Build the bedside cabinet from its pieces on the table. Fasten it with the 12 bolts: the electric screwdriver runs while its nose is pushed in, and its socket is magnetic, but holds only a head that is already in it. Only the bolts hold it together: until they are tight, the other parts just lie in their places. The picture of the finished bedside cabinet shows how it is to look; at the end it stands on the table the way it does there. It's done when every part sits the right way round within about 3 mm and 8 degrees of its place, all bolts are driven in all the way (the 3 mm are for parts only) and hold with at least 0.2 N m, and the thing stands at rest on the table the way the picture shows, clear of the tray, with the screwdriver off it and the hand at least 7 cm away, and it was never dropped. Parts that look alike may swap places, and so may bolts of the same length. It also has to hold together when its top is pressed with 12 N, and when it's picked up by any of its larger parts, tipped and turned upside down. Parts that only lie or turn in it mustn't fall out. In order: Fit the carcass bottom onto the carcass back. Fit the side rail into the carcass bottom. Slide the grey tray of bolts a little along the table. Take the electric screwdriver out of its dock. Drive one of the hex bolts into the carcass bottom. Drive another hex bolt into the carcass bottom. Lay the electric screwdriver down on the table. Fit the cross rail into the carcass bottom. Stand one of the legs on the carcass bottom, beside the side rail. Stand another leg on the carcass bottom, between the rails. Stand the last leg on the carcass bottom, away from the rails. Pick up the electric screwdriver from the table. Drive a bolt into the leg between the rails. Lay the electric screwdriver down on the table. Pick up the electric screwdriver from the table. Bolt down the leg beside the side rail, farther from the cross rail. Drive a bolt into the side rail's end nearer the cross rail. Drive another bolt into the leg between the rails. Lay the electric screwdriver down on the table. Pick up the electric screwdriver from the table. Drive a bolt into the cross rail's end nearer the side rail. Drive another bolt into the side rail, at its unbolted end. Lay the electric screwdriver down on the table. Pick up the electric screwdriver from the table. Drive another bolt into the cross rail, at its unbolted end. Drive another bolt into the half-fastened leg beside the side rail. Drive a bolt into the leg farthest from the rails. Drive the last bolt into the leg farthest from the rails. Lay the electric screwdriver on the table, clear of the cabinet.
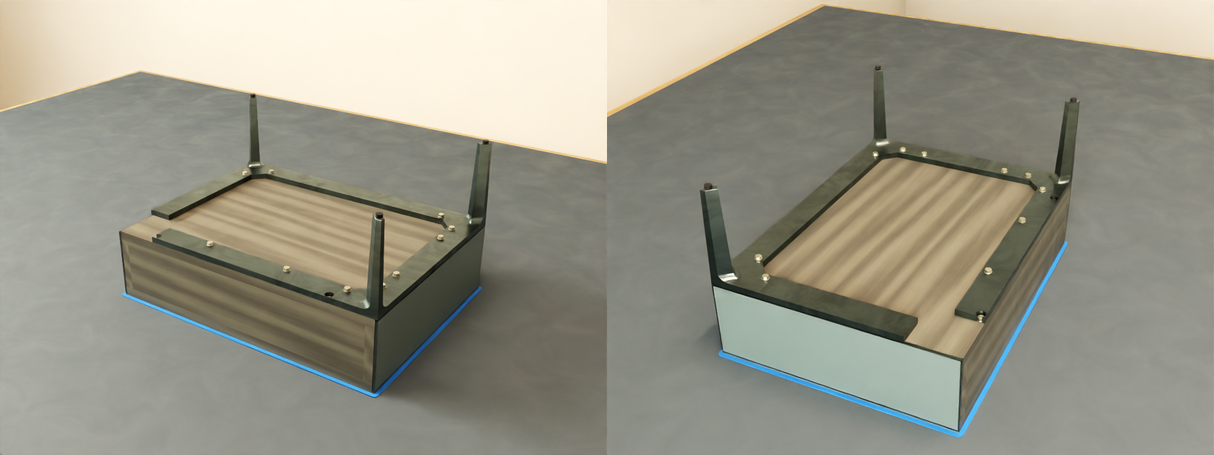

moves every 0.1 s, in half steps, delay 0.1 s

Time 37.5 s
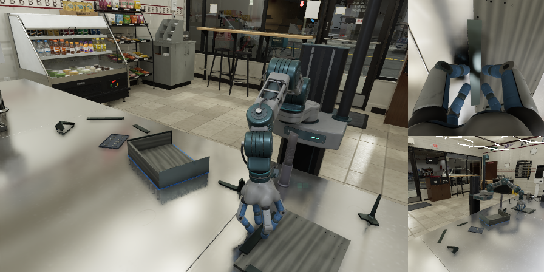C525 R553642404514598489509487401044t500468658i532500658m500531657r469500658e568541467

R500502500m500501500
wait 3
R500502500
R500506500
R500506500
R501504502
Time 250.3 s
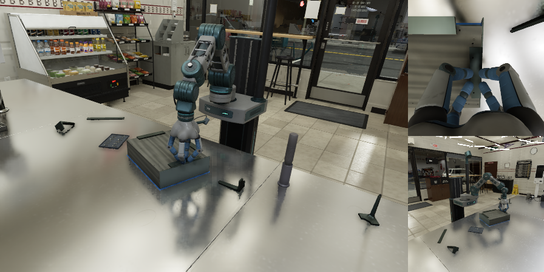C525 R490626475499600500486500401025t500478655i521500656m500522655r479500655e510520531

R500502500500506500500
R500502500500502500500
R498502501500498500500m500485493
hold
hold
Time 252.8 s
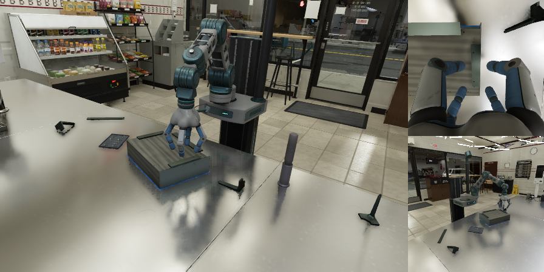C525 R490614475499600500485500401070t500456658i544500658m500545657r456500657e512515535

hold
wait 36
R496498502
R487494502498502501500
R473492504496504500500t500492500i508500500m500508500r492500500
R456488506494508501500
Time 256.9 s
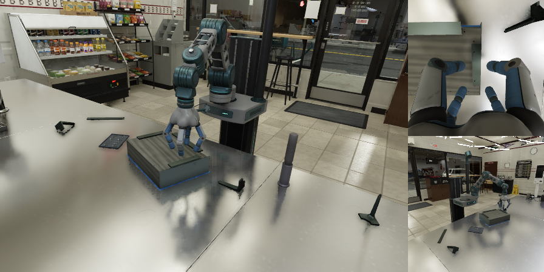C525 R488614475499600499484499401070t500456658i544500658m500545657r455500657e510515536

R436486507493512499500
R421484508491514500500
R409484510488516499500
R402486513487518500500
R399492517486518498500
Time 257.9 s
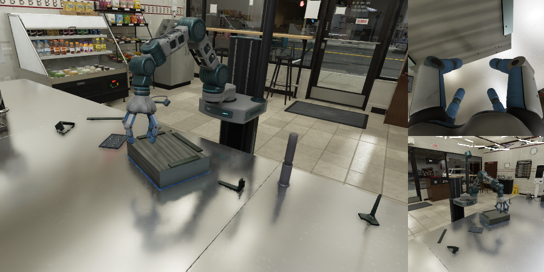C525 R441610484497598479456480413085t500448658i552500658m500552657r448500657e485516548

R410516549485518496500
R410520552485520496500
R409524554486520494500
R413528554486518494500
R418534556484518495500
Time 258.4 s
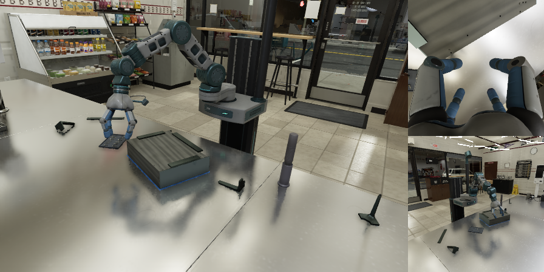C525 R417615497497594466440471425085t500448658i552500658m500552657r448500657e468521558

R426536559484518495500
R435538562486518494500
R439544562486516494500
R445544556488514495500
R455538549491512496500
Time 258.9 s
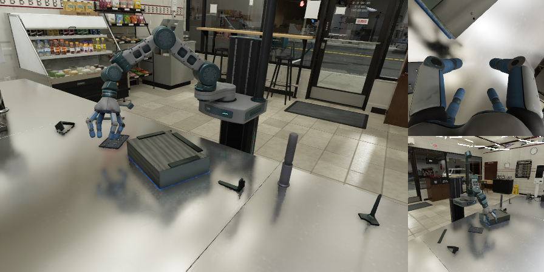C525 R400624512496590456429466439085t500448658i552500658m500552657r448500657e456527568

R469528536492510497500
R483518524494506496500
R489510514
hold
hold
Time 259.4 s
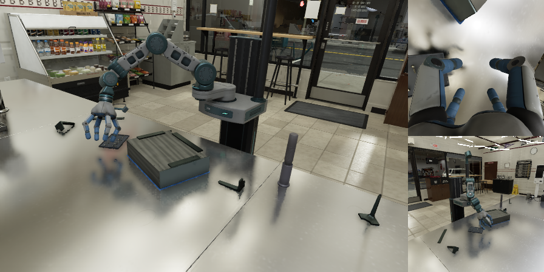C525 R393631521495587451423465446085t500448658i552500658m500552657r448500657e448533575

hold
hold
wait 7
R500504500
R502508499
R502516499
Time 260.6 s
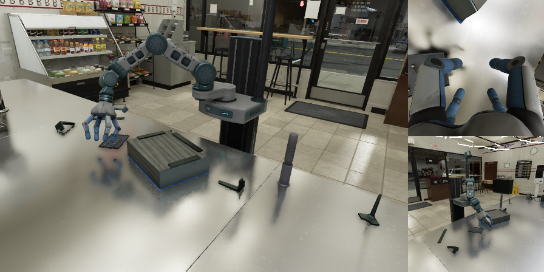C525 R393631521495587451423465446085t500448658i552500658m500552657r448500657e447533575

R503526501
R504532500
R506534499
R506526499
R503518501
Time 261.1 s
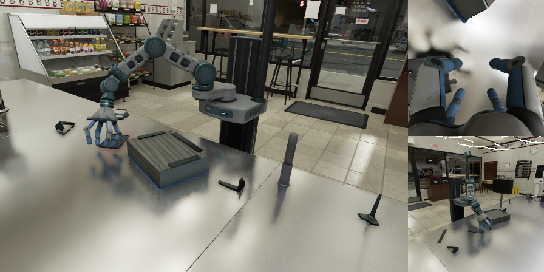C525 R394638520495587451423465446085t500448658i552500658m500552657r448500657e446536574

R501508502
R500502500
hold
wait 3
R501502502
R501506502
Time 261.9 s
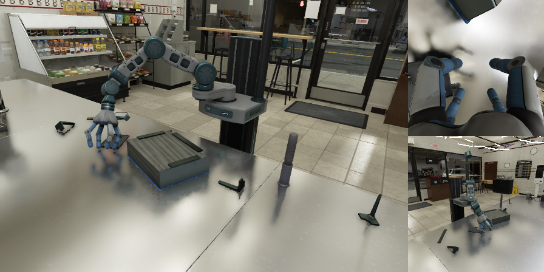C525 R394640520495587451423465446085t500448658i552500658m500552657r448500657e446538574

hold
R498504501
hold
R500500500
Rt500499500
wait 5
R501502502
R501504506498500501500t500499499
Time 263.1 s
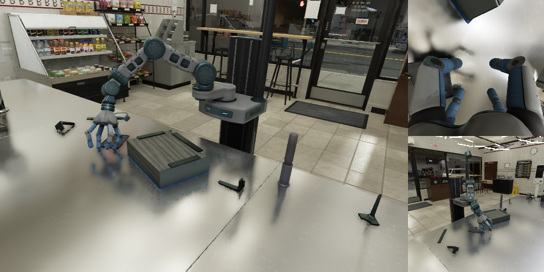C525 R394641521495587451423465446085t500448658i552500658m500552657r448500657e445538574

R501506511
R501506511
R499506512500500500500r498500500
R500506513t500498501r497500501
R498504514t500497501r496500501
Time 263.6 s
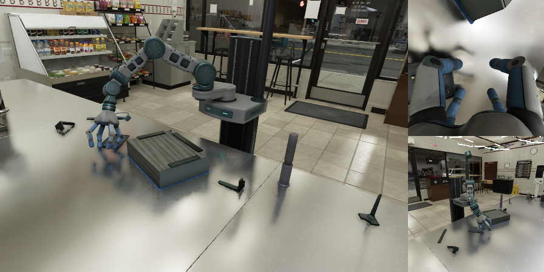C525 R395642523495587450424464446084t500449656i552500658m500552657r450500657e445538575

R499504512t500496501
R499506512r495500501
R499506512t500495501
R497504513t500494501r494500500
R498506514
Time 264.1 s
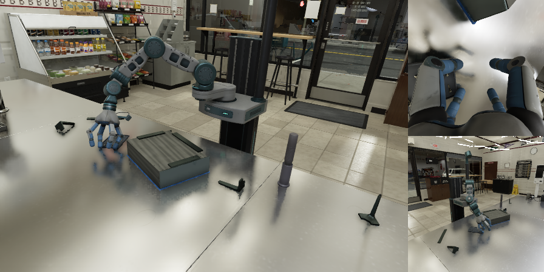C525 R395641523495586450424464446083t500450657i552500658m500552657r450500657e445537576

R498506514t500493501r494500500
R499506516t500492501
R500506518r493500501
Rt500492501
Rt500492500
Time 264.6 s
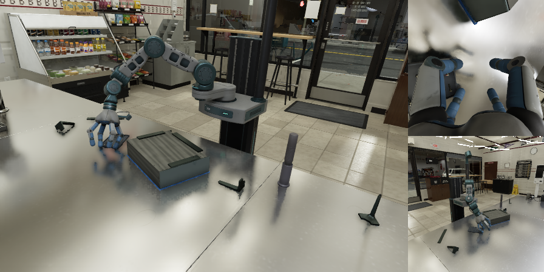C525 R395641525495586450424464446084t500449658i552500658m500552657r449500657e445537577

Rt500492500
Rt500492500r493500500
Rt500491500
hold
R500508513
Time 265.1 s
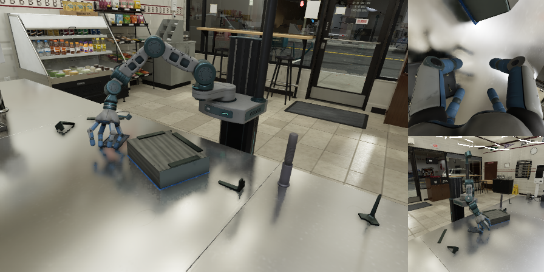C525 R395641525495586450424464446085t500448657i552500658m500552657r448500657e445537577

R501508515
R501508515
R501508515
R502508517
R502508517
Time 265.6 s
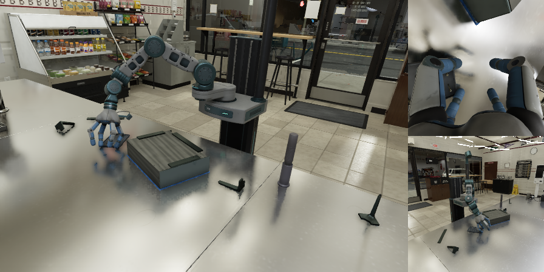C525 R395641525495586450424464446086t500447657i552500658m500552657r447500657e445536577

R500508518
R500510518t500493501
R498510519
R498510519
R496510520
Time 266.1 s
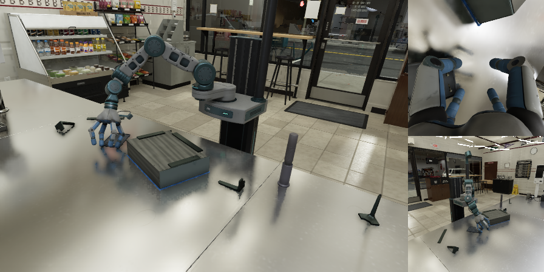C525 R395641527495586450424464446086t500447658i552500658m500552657r448500657e445536578

hold
R498508519
hold
R498508519r493500501
R500508518
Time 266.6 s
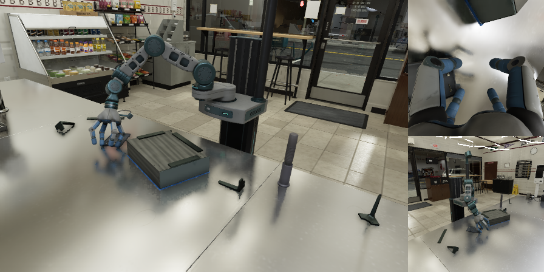C525 R395641528495586450424464446086t500447658i552500658m500552657r448500657e445536579

R500506518
R499506516
R497508517
R499508512
R500508513t500495500r494500500
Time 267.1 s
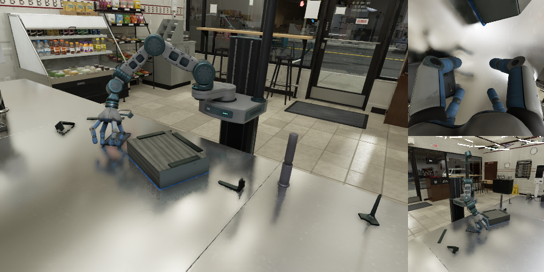C525 R395641530495586450424464446087t500446658i552500658m500552657r447500658e445535580

R499510516
hold
R499510516t500495500
Rt500495500r494500500
R498508519
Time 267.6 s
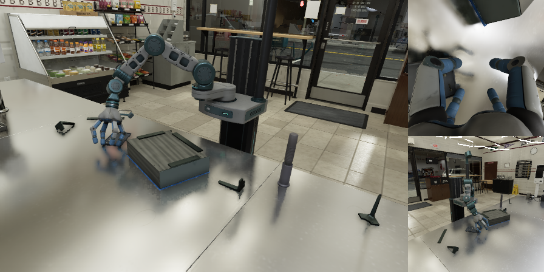C525 R396641531495586450424464446086t500447657i552500658m500552657r447500658e445535580

Rr494500500
R499508516
R499508512
R499504507
R499500503
